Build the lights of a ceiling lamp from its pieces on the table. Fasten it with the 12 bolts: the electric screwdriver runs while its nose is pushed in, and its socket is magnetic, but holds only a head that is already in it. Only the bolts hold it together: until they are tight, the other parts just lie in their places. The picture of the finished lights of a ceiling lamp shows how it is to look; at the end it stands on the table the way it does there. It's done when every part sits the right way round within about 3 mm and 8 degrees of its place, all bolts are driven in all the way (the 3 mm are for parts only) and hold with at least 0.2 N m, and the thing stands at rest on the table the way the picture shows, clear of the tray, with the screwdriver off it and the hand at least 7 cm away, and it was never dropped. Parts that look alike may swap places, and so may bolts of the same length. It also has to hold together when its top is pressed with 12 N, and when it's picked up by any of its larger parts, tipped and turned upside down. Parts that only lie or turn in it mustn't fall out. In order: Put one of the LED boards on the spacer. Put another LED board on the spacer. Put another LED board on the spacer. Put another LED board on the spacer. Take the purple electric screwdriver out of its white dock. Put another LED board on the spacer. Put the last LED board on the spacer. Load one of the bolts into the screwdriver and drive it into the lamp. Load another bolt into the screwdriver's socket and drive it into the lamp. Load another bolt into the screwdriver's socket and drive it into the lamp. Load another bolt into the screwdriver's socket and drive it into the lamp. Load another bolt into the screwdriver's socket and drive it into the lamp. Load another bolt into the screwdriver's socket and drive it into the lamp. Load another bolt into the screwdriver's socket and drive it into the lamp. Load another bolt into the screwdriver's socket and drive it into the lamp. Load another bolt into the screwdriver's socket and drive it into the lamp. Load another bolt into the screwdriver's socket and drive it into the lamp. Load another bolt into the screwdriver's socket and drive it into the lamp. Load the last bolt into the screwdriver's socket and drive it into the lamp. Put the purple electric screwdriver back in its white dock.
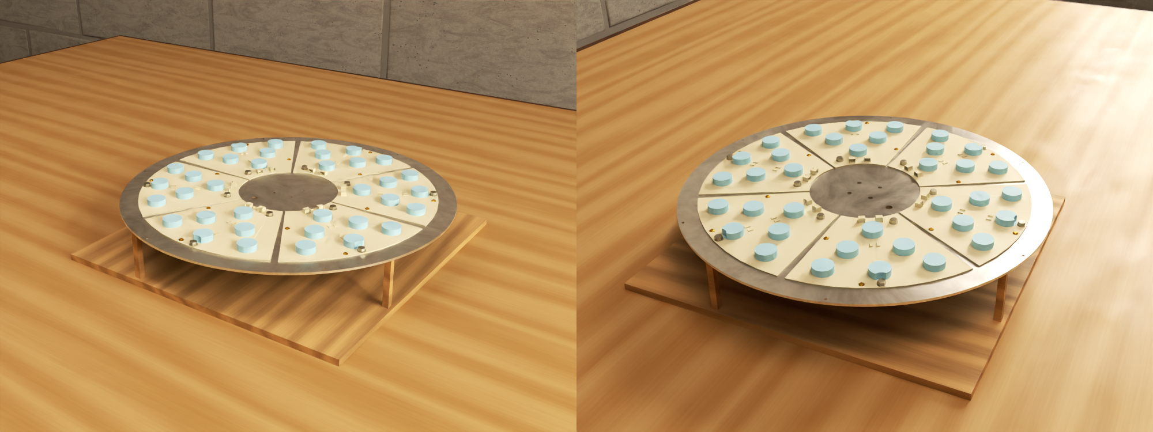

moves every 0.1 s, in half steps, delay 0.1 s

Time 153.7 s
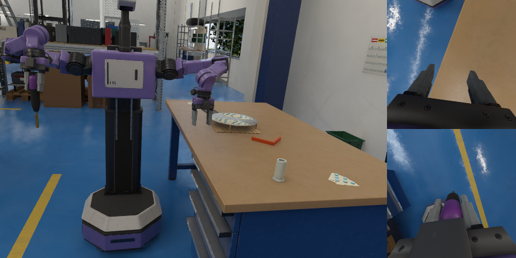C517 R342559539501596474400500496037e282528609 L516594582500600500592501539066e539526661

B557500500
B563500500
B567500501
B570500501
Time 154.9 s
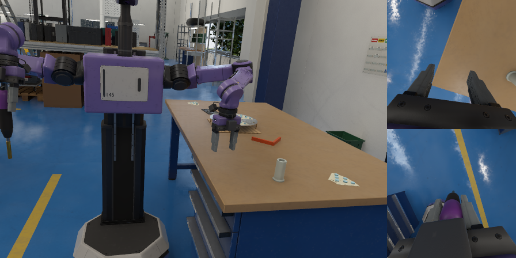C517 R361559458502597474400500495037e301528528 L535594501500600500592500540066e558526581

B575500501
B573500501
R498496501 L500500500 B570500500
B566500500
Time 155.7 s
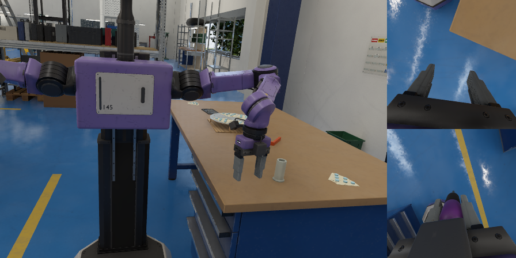C517 R374559403502597474400500495037e314528473 L548594447500600500592500540066e570526527

B540500500
B534500500
B527500500
B520500500
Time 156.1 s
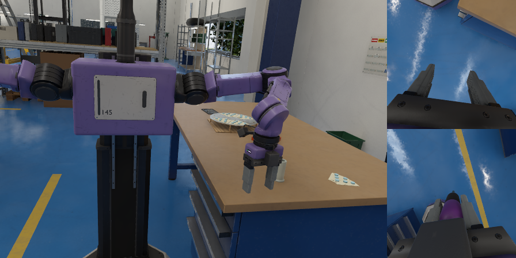C517 R378559387502597474400500495037e317528457 L552594431500600500592500540066e574526511

B513500500
hold
hold
hold
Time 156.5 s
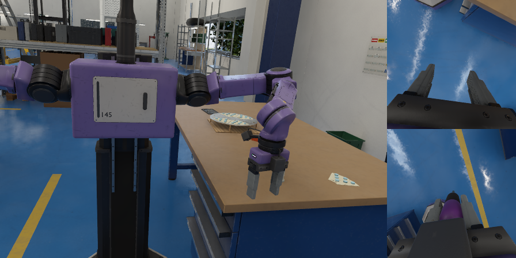C517 R380559381502597474400500495037e319528451 L553594425500600500592500540066e576526505

hold
hold
hold
hold
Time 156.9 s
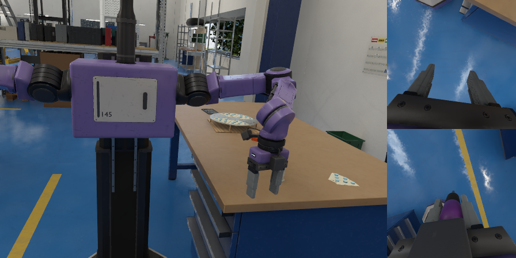C517 R379559382502596474400500495037e319528451 L553594426500600500592500540066e576526505

hold
hold
hold
hold
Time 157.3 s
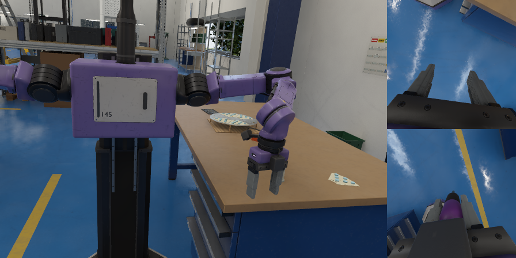C517 R379559382502596474400500495037e319528451 L553594426500600500592500540066e576526505

hold
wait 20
L506500504500498500506
L519500506500494500500
L541502515497486499500
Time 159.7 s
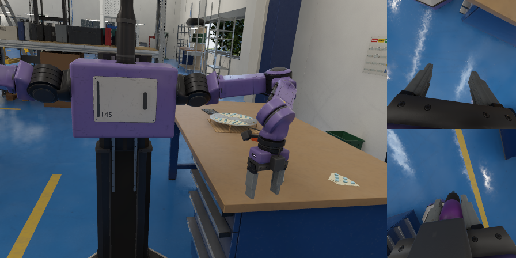C517 R379559381502596474400500495037e319528451 L554594426500600500591500541072e576526506

L572508529496476497500
L601512541495466498500
L624514552494458496500
L638516556494452496500
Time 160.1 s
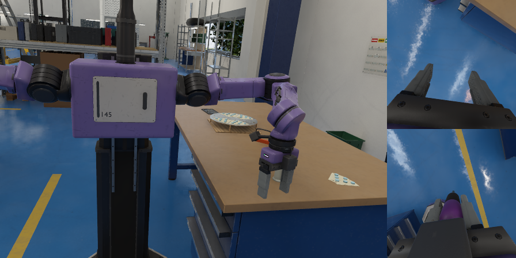C517 R379559381502597474400500495037e319528451 L564595430500600498586501551072e576531512

L644518560496450496500
L648518562496450496500
L649516561496448493500
L649514566496448493500
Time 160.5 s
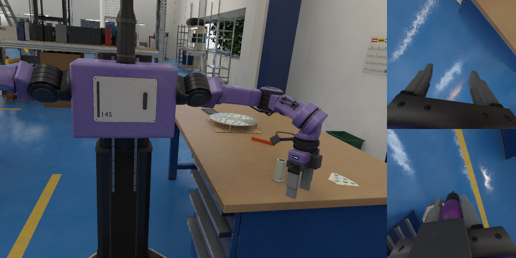C517 R379559381502596474400500495037e319528451 L588598439503600495568502573072e575548525

L646514572496448491500
L643514580495448489500
L638514587496450487500
L634512594496450487500
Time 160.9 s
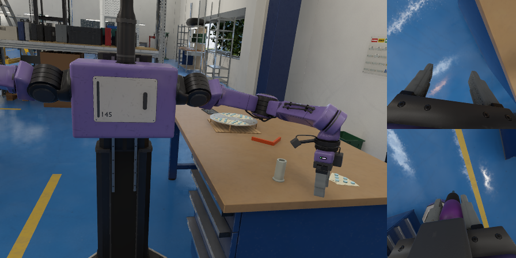C517 R379559381502596474400500495037e319528451 L607600448508599494549502587072e573553529

L628512604496450484500e478542531
L621512612496452482500
L614512620496454479500
L605510629495454478500e467548537
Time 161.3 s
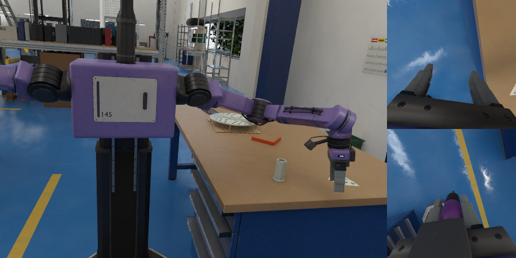C517 R379559381502596474400500495037e319528451 L626602463517598494526501597072e570559534

L599508638497456477500
L593506646499456476500
L590504647501458475500e466536535
L586502649503458474500
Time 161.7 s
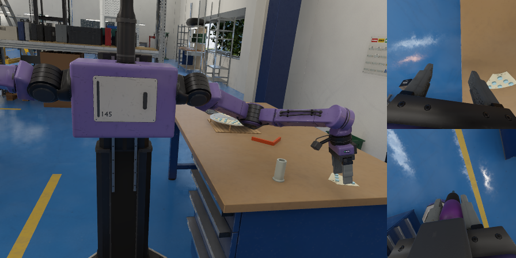C517 R379559382502596474400500495037e319528451 L642603486530595498501501600072e564567541

L586502649503460474500
L584500650504460473500e481514521
L586500649505460475500
L586500649507458474500
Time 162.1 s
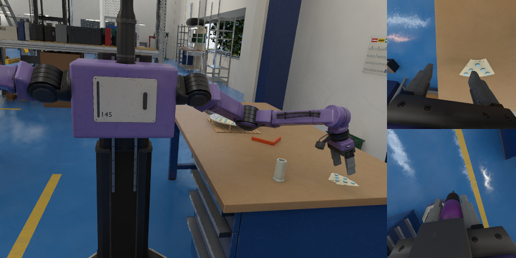C517 R379559382502596474400500495037e319528451 L655604508541591507480501598072e560570544

L586502649508458476500e502492504
L581510643510460475500
L573530631509464478500
L557552605509472482500
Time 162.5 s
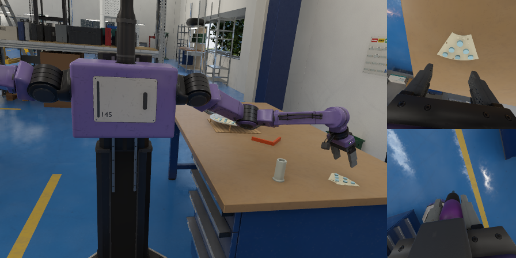C517 R379559382502596474400500495037e319528451 L667605529548585520460501592072e561568544

L539574572507482487500
L523580542504490491500e503508487
L512572519
L505554506
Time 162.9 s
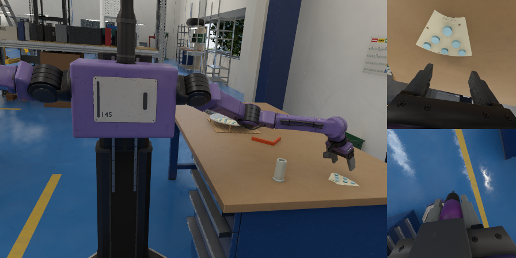C517 R379559382502596474400500495037e319528451 L672617538550582526453500588072e562568543

L501532502
hold
L500506500
hold
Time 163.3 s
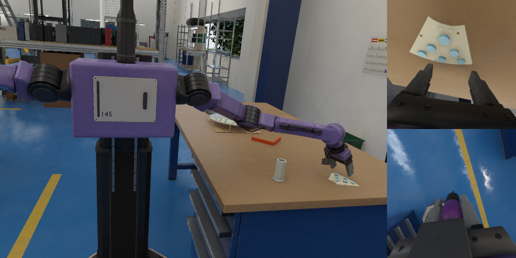C517 R379559382502596474400500495037e319528451 L672621539551582527453501588072e562569542

hold
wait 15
L499494494
L497488486
L493484468500502500500
